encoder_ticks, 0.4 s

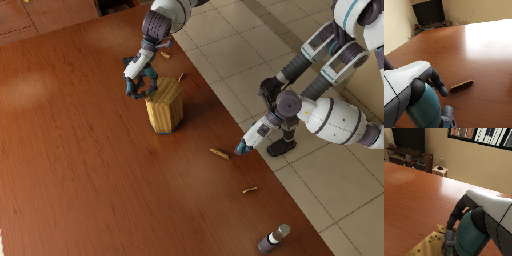R joints 97 20 -60 83 49 -69 56, 893 88 210, -5 36 -93, 100 9 -2, 1, tips 24 43 133, 27 74 136, 9 56 79. L joints 28 61 -18 132 20 -75 91, 595 331 42, 21 -26 -94, -80 -60 -1, 11, tips 24 -36 133, 26 -81 135, 8 -54 93. Torso joints 412. Base. Camera 994 772 1008, -21 -51 -83, -92 38 1
3148,2273,1364,2990,2611,1261,2688,1,24,43,133,27,74,136,9,56,79,2371,2738,1845,3551,2279,1199,3081,11,24,-36,133,26,-81,135,8,-54,93,412,0,0,2048

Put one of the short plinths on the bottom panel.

3141,2277,1365,3012,2587,1251,2728,0,25,49,131,28,68,133,9,55,79,2371,2738,1845,3551,2279,1199,3081,11,24,-36,133,26,-81,135,8,-54,92,412,0,0,2048
